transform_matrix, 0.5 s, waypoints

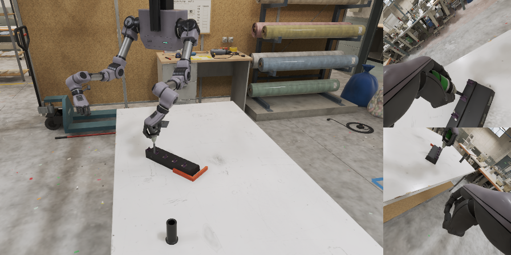R 581 -229 141, 0 1 -100, 50 87 1, 0, tips 15 41 108, 21 50 109, 5 43 70, -11 41 62, -27 38 56. L 643 289 167, -6 5 -100, -72 69 8, 27, tips 14 -25 124, 22 -67 125, 5 -68 125, -12 -43 56, -28 -40 51. Base. Camera 1688 965 831, -82 -36 -45, -41 91 2
right matrix: -0.867 0.498 -0.001 0.581 0.498 0.867 0.007 -0.229 0.005 0.006 -1.000 0.141; gripper: 0.000; thumb: 0.015 0.041 0.108; index: 0.021 0.050 0.109; middle: 0.005 0.043 0.070; ring: -0.011 0.041 0.062; little: -0.027 0.038 0.056
left matrix: -0.692 -0.719 -0.063 0.643 -0.722 0.690 0.050 0.289 0.008 0.080 -0.997 0.167; gripper: 0.027; thumb: 0.014 -0.025 0.124; index: 0.022 -0.067 0.125; middle: 0.005 -0.068 0.125; ring: -0.012 -0.043 0.056; little: -0.028 -0.040 0.051
base: 0.000 0.000 0.000

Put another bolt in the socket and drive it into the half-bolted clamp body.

right thumb: 0.015 0.042 0.107
left matrix: -0.692 -0.718 -0.066 0.642 -0.710 0.662 0.239 0.267 -0.128 0.213 -0.969 0.164; gripper: 0.013; thumb: 0.018 -0.057 0.112; index: 0.022 -0.050 0.119; middle: 0.004 -0.051 0.117; ring: -0.012 -0.042 0.056; little: -0.027 -0.040 0.051
